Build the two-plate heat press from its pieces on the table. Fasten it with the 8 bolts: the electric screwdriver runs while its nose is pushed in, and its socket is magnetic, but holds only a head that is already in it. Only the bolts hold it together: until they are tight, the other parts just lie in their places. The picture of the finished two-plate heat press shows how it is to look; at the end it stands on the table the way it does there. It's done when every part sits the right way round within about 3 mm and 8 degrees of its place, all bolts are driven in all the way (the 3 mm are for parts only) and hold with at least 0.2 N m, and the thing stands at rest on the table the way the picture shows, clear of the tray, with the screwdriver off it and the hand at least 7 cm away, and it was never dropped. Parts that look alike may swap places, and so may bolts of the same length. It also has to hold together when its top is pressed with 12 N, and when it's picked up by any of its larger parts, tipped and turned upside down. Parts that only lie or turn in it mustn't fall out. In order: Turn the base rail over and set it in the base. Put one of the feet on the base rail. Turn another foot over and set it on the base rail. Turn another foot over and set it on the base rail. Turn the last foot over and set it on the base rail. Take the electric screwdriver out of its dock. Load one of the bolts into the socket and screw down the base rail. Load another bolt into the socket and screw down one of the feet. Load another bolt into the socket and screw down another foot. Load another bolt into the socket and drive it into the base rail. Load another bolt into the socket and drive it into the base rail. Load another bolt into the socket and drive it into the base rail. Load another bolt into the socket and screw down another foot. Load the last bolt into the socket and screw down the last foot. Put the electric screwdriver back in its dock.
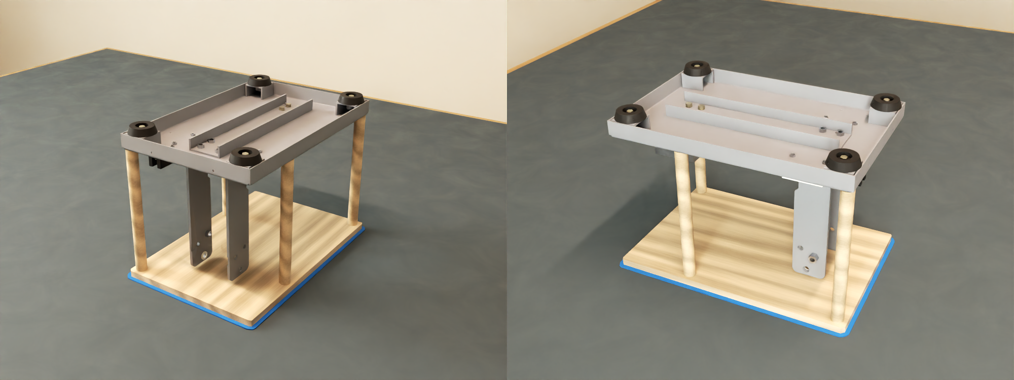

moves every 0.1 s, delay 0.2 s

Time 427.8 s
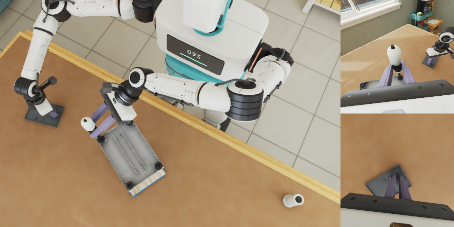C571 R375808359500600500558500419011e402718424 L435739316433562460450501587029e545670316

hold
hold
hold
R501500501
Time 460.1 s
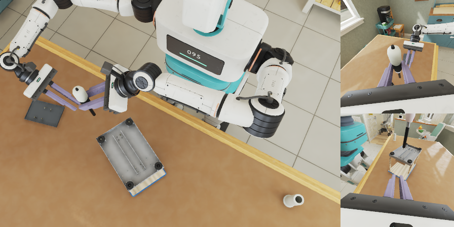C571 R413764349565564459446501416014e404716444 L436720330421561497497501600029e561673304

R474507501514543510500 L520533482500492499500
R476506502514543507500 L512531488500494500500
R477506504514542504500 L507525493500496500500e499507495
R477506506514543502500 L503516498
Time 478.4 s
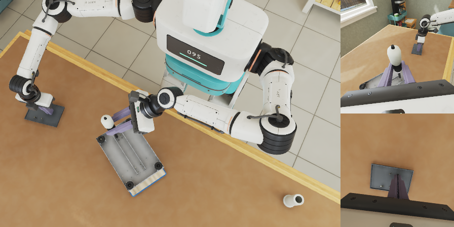C571 R370807360500600500597500477001e402719425 L448743321423562486482501598029e565679298

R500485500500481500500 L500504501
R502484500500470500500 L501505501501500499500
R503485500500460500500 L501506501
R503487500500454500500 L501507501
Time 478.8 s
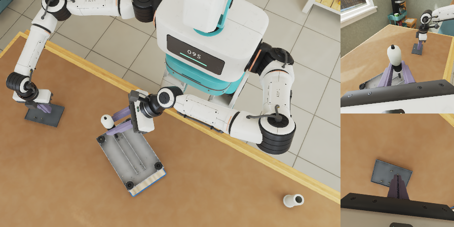C571 R370801360500600500600500505003e402717426 L448743321423562485482501598029e564680298

R503488500500452500500 L501507501
R504490500501453500500e500494502
R505490500501454500500 L501506500
R506490499500452500500 L500507500
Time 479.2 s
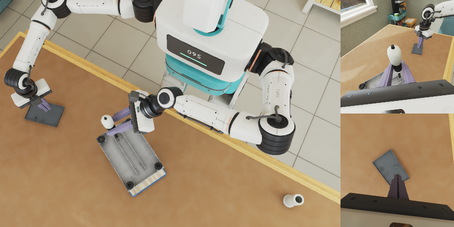C571 R371796359499600500573500569001e402716428 L448744321423562485482501598029e564680298

R506491499500451500500
R507490499500451501500
R508490499500451503500
R507491498499452505500
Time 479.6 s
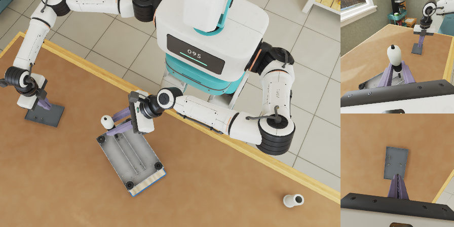C571 R375791358498600500508500600001e402715429 L448744321423562486482501598029e564680298

R507491497497453507500
R507491496494454508500
R508491496492455509500
R509491495490455508500 L501506500
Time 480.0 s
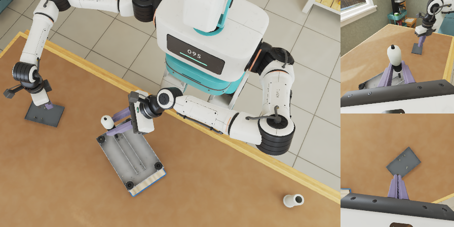C571 R379787357490599491441501581001e403714437 L448744321423562486482501598029e564680298

R511491494488455507500
R513491494487455505500
R515491494487454503500
R517491495486454500500 L501507500
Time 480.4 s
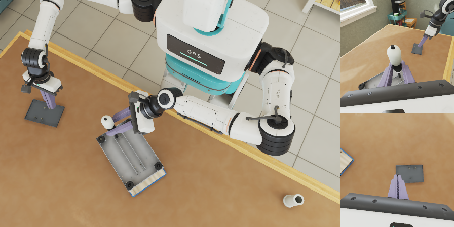C571 R384783355493594468403501525001e406715450 L448744320423562486482501598029e564680298

R518491496486455498500
R517491497487456496500
R517491498488455494500 L500506500
R519491499488455492500 L500507500
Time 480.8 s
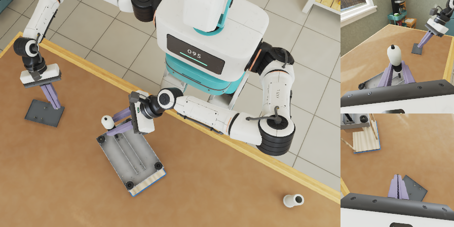C571 R393778354527585454413502452001e407715453 L448745321423562486482501598029e564681298

R520491500489456490500e488501456
R521490500490459487500 Le499501503
R525488499491465482500e492506444
R531483498490472475500 L500507500
